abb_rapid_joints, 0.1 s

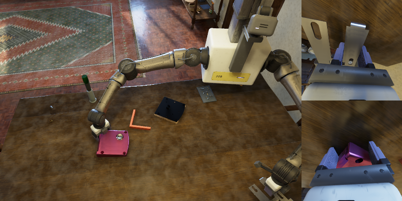R joints 38 80 -55 63 90 -72 -70, 391 -734 20, 0 -1 -100, -77 63 0, 84. L joints 75 25 -80 73 67 -88 80, 650 161 80, 14 9 -99, -54 84 0, 39. Torso joints 491. Base. Camera 986 -371 1095, -63 -7 -77, -10 100 -1
T_ROB_R: MoveAbsJ [38.5,80.0,-54.6,63.0,90.0,-72.5,-70.3], vmax, fine, tool0;
T_ROB_R: g_MoveTo 83.5;
T_ROB_L: MoveAbsJ [75.1,24.8,-80.3,73.0,66.6,-87.6,80.2], vmax, fine, tool0;
T_ROB_L: g_MoveTo 38.8;
Set_torso [491.1];
Set_base [0.0,0.0,0.0];

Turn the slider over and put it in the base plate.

T_ROB_R: MoveAbsJ [38.5,79.7,-54.6,62.7,90.1,-72.6,-70.7], vmax, fine, tool0;
T_ROB_R: g_MoveTo 91.9;
T_ROB_L: MoveAbsJ [75.2,24.9,-80.2,73.2,66.5,-87.5,80.2], vmax, fine, tool0;
T_ROB_L: g_MoveTo 27.7;
